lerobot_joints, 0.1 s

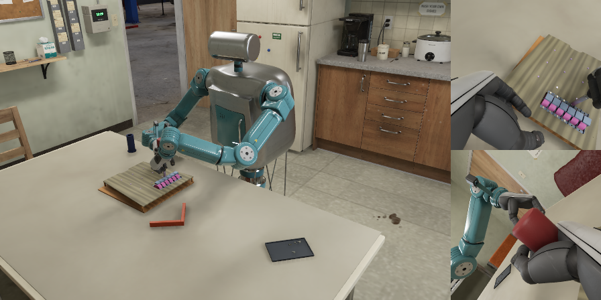R joints 24 37 -30 102 122 -52 11, 408 -59 181, -49 87 -1, 87 49 -6, 0, tips 35 65 102, 20 39 66, 6 39 65. L joints 65 13 -37 75 70 -99 34, 510 35 178, -66 -34 -68, -74 44 50, 14, tips 15 -26 124, 15 -68 125, 7 -44 74. Torso joints 268. Base. Camera 1224 1242 899, -58 -69 -43, -75 66 -3
{"right_j1.pos": 23.9, "right_j2.pos": 37.0, "right_j3.pos": -30.3, "right_j4.pos": 102.3, "right_j5.pos": 121.7, "right_j6.pos": -51.5, "right_j7.pos": 11.5, "right_grip.pos": 0, "right_thumb_x.pos": 34.6, "right_thumb_y.pos": 64.7, "right_thumb_z.pos": 101.9, "right_index_x.pos": 20.2, "right_index_y.pos": 39.0, "right_index_z.pos": 66.1, "right_middle_x.pos": 5.5, "right_middle_y.pos": 38.9, "right_middle_z.pos": 65.3, "left_j1.pos": 64.6, "left_j2.pos": 12.5, "left_j3.pos": -36.6, "left_j4.pos": 75.1, "left_j5.pos": 69.9, "left_j6.pos": -98.6, "left_j7.pos": 34.3, "left_grip.pos": 15, "left_thumb_x.pos": 15.0, "left_thumb_y.pos": -26.2, "left_thumb_z.pos": 124.3, "left_index_x.pos": 15.1, "left_index_y.pos": -67.7, "left_index_z.pos": 124.9, "left_middle_x.pos": 6.5, "left_middle_y.pos": -43.6, "left_middle_z.pos": 74.0, "t1.pos": 268.1, "forward.pos": 0.0, "left.pos": 0.0, "turn_left.pos": 0.0}

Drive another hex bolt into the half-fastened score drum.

{"right_j1.pos": 23.8, "right_j2.pos": 37.0, "right_j3.pos": -30.4, "right_j4.pos": 102.1, "right_j5.pos": 121.5, "right_j6.pos": -51.6, "right_j7.pos": 11.2, "right_grip.pos": 0, "right_thumb_x.pos": 34.6, "right_thumb_y.pos": 66.0, "right_thumb_z.pos": 101.6, "right_index_x.pos": 21.4, "right_index_y.pos": 48.1, "right_index_z.pos": 57.1, "right_middle_x.pos": 5.8, "right_middle_y.pos": 46.7, "right_middle_z.pos": 57.9, "left_j1.pos": 64.6, "left_j2.pos": 12.5, "left_j3.pos": -36.6, "left_j4.pos": 75.1, "left_j5.pos": 69.9, "left_j6.pos": -98.6, "left_j7.pos": 34.3, "left_grip.pos": 15, "left_thumb_x.pos": 15.2, "left_thumb_y.pos": -26.7, "left_thumb_z.pos": 124.3, "left_index_x.pos": 15.1, "left_index_y.pos": -67.6, "left_index_z.pos": 124.9, "left_middle_x.pos": 6.5, "left_middle_y.pos": -43.6, "left_middle_z.pos": 74.1, "t1.pos": 268.2, "forward.pos": 0.0, "left.pos": 0.1, "turn_left.pos": 0.0}
